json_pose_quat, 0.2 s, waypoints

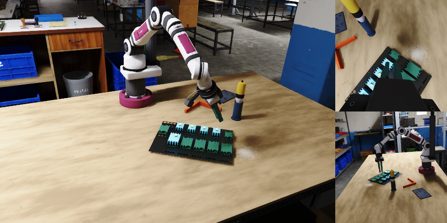R 465 189 109, -9 49 -87, 99 -8 -14, 10. Camera 1222 -380 621, -80 37 -47, 41 91 2
{"arm": {"position": [0.465, 0.189, 0.109], "rotation": [0.220, -0.722, -0.642, -0.135], "gripper": 0.010}}

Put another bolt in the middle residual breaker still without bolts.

{"arm": {"position": [0.427, 0.220, 0.125], "rotation": [0.176, -0.693, -0.693, -0.094]}}
